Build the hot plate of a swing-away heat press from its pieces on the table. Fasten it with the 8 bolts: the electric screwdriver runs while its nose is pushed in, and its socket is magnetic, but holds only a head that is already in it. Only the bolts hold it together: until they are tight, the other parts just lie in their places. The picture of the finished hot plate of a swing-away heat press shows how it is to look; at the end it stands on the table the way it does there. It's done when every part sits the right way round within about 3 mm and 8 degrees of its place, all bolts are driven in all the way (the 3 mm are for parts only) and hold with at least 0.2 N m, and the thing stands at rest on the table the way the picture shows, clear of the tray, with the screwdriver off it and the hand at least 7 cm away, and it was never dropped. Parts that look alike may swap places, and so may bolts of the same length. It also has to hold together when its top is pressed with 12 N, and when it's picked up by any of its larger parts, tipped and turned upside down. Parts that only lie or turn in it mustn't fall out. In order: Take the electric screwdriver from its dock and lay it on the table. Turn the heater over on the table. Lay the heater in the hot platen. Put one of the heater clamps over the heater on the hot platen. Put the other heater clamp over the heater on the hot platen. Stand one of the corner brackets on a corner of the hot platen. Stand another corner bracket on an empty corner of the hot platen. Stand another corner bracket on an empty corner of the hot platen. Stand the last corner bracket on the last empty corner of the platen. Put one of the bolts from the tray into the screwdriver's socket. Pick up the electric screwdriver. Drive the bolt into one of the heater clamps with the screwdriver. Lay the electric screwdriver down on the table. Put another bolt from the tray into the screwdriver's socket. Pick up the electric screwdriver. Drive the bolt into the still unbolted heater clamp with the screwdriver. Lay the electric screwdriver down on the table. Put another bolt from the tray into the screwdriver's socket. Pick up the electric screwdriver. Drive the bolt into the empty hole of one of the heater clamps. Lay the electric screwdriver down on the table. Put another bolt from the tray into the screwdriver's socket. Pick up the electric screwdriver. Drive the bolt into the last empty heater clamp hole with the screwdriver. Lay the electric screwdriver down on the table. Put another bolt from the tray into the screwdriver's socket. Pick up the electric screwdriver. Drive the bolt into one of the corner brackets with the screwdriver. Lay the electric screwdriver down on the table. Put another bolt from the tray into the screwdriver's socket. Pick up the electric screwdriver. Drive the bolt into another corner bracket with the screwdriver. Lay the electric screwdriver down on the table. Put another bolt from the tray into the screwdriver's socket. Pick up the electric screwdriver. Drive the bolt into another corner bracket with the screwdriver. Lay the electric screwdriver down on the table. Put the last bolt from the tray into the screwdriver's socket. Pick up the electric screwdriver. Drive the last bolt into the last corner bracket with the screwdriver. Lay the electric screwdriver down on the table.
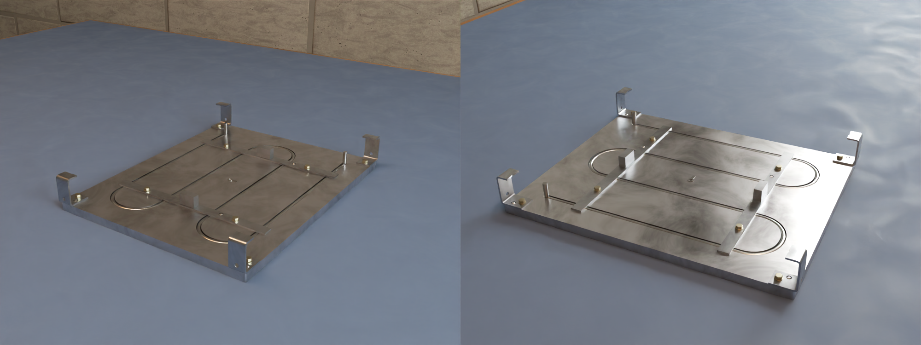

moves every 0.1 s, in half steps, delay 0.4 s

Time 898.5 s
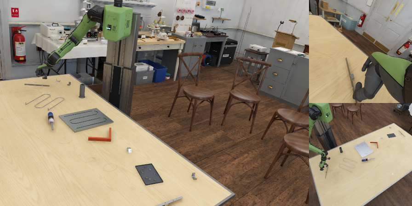C524 R306710769492599487414500551023t517521607i517573608m506544575r490541566e353638829

R498502524499512504500
hold
hold
hold
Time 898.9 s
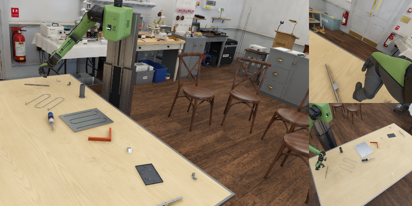C524 R303712782482598488428495570023t517521607i517573608m506544575r490541566e352635834

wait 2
R500498498 B500500505
R500498488500498498500 B500500515
R501496470499494496500 B500500529
R504494454499490496500 B500500543
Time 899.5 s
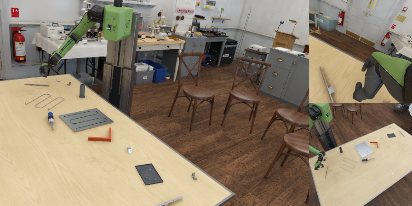C524 R303712784480597488431495572023t517521607i517573608m506544575r490541566e352634835

R508492444499488494500 B500500555
R511492445499488494500 B500500565
R512494453499490496500 B500500572
R512494464499492496500 B500500577
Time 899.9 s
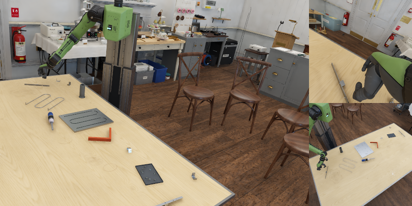C524 R304711773483598486425496566023t517521607i517573608m506544575r490541566e351635829

R511496473499492496500 B500500579
R509498485 B500500578
B500500574
R497500506500502500500 B500500568
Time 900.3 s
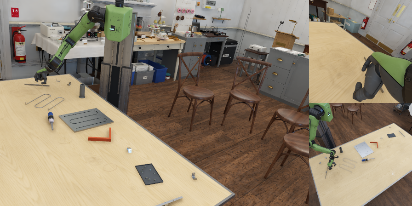C524 R316710736491598482410500543023t517521607i517573608m506544575r490541566e349638807

R489500514500504502500 B500500559
R482502523499506504500 B500500548
R476504532499508504500 B500500535
R469506539499512506500 B500500521
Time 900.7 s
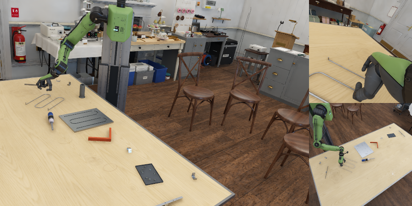C524 R335710707497598481402501520023t517521607i517573608m506544575r490541566e351640784

R464506543499512506500
R467506541499512506500
R474506534497508504500
R484504522498506502500
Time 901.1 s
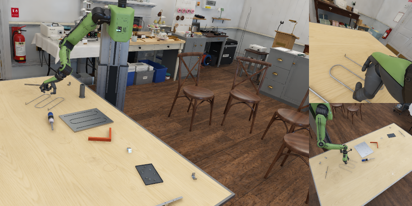C524 R344710699496598480401498512023t517521607i517573608m506544575r490541566e352638773

R492502509
R497500504
R500500502502500500500
hold
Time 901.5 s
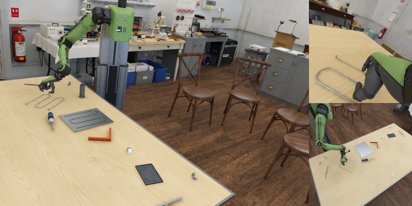C524 R338712706491597479402495519023t517521607i517573608m506544575r490541566e350635775

hold
R500498498
R500500500
hold
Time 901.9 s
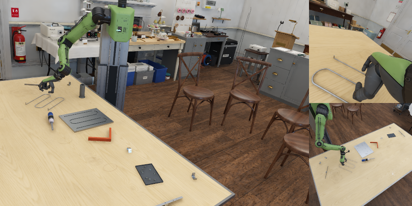C524 R337712707490597479402495520023t517521607i517573608m506544575r490541566e349634776

hold
hold
hold
hold
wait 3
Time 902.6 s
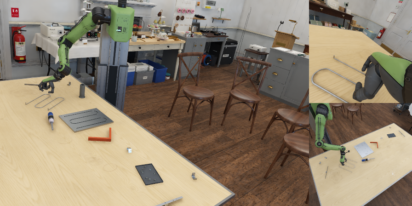C524 R337712707490597480402494520023t517521607i517573608m506544575r490541566e349634776

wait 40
Rt500504500i500496500
R499504494t500512500i501488500
R494510487502502500500
R491522480504502499500t500502499i500499499m500500499
R490530476505504497500t501505497i501495497m500500497r500500498
R492532478507504497500t502512494i503488493r500500497
R493530485507504497500t502518491i503482490m500500497r500500497
R495526491505502497500t502516492i503485493m500500497r500500497
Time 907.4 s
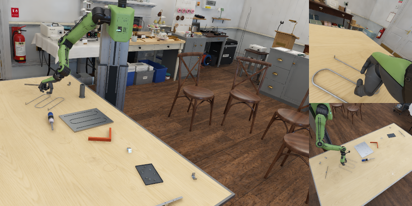C524 R336713705490598481402494521007t517531607i518563608m506544575r490541566e350635775

R498522498505502497500t501509496i500492498m500500497r500500497
R500516502t499492505i497508506m500500504r500499504
R500512502502500498500
R500506502r500500504
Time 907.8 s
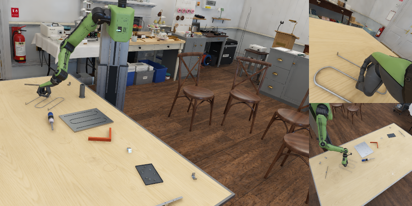C524 R334720701492599485403496523000t519541601i522553602m506544571r490541563e355640769

Ri499503501
hold
hold
hold
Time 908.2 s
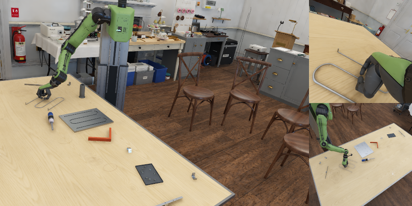C524 R334724701494599487403497523001t518535606i519559607m506543574r490540566e358642767

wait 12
R502504500502500500500
R502510500502500498500
R500512500502502498500
R500510500
hold
hold
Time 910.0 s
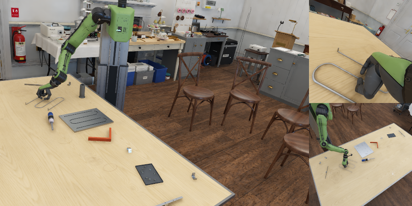C524 R334724702494599488403497523004t518533607i518561608m506544574r490540566e358642767

R500500500502500500500
hold
hold
hold
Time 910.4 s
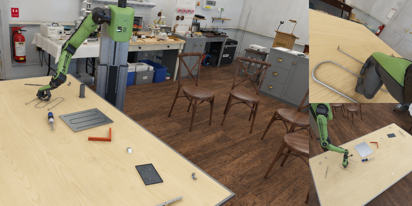C524 R335726701495599489403497524004t518533607i518561608m506544574r490540566e359643766

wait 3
R500502500
hold
R500504500
R500504500
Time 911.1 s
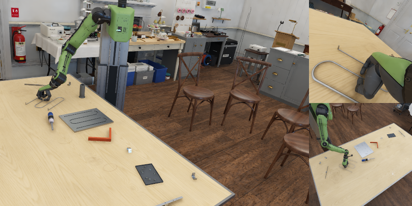C524 R335726702495599490403497524004t518533607i518561608m506544574r490540566e360643765

R502506500500500500500
hold
R500500500
R500500500
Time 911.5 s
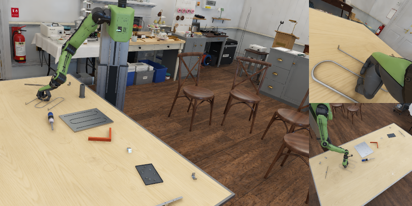C524 R334726702495599490403497524004t518533606i518561608m506544574r490540566e360643765

hold
hold
hold
Rt500498501
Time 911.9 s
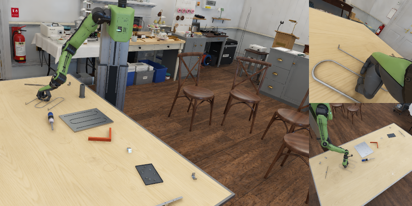C524 R335727701495599490403498524004t518534606i518561608m506544574r490540566e360643765

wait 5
Ri500499500
R500502500502500500500t500498502
hold
Ri499500500
R500502500i500499500
Rt500503501i501495500
hold
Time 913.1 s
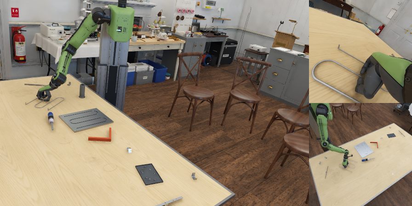C524 R335727701495599490403497524003t518534606i518560608m506544574r490540566e360643765

R500500500t500503500i500495500
R498500502i499500500
Rt500502500i500501500
Rt500502500
Rt500503500
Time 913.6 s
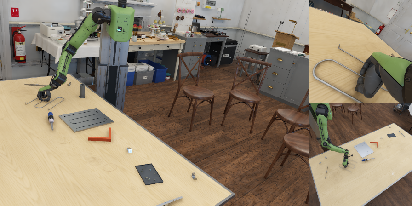C524 R335727701495599490403498524000t517536606i519557608m506544574r490540566e360643765

Rt500504500
Rt500504500
Rt500500499i500499500
Rt500501498i500496498m500500498r500500499
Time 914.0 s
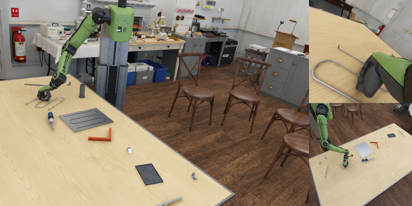C524 R335727701495599491403497524000t518538606i519557608m506544574r490540566e360643765

Rt500502498m500500497r500500497
R500502500t501503498i501496498m500500497
Rt501504498m500500497r500500497
R500504498t501505498i501496498r500501498
Ri501495498
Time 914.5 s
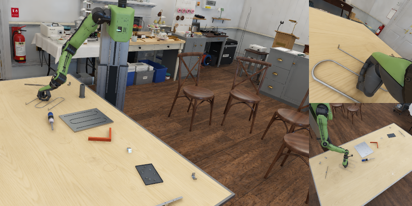C524 R335727702495599491403497524000t518540606i519556608m506544574r490540566e360643765

Rt501506497i501495497m500500499
Ri501494497
Rt501507497m500500499r500500499
Rt501507496i501493496
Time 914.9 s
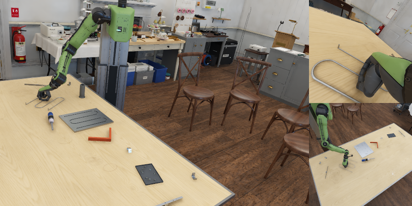C524 R335727702495599491403497524000t518540605i519555607m507544570r490541562e360643765

R498504500500500500500t501508496i501492496m500500499
Ri501492495
Rt501509495i501491495m500500499r500500499
Rt501510495
R500504500i502490494m500500499
Rt502511494
Rt502512493i502489493m500500499r500501499
hold
Ri502488493m500500499
Rt501513492i500487492
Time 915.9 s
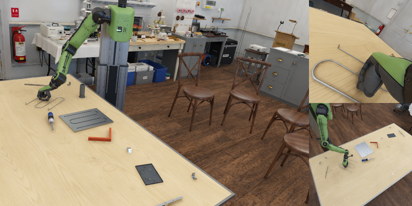C524 R335727701495599490403497524000t517541605i519555607m507544568r490541560e360643765

Rt502513492i501487491r500500499
R499496504498500500500m500501499
R499488504496500501500
R500480500495498503500i503486491
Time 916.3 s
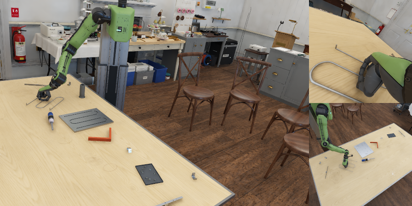C524 R335727701495599490403498524000t517541605i519555607m507544567r490542559e360643765

R502476498t503514491i503486490
R504476501495498503500i503485490m500500499
R502476500t503515490r500500499
R500478502495498503500t503516490i503485489
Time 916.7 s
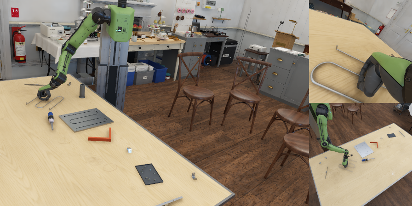C524 R334725701494599488403497524000t517541605i519555608m507545565r490542558e359643766

R500478500493498503500t503516489i503484488
R500480500t503517489m500500499r500501499
R500478500495500503500t504517488i504483487
R502478500493500503500t504518488
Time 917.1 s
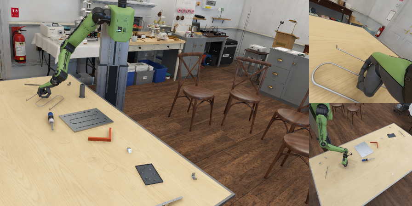C524 R335720701492599486403496523000t517541605i519555608m507545565r490542558e356641768

R502478500494498501500t504518487i504482486m500500499
R502478498496498501500
R502478500496498501500
R502478502494498501500r500500499
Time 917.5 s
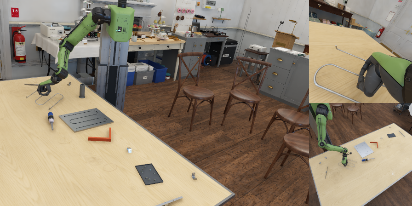C524 R334716701490598482403494522000t517541605i519555608m507545564r490543556e353638770

R502478502494498501500
R500478502494498501500
R500478500496500501500
R500478500496500501500
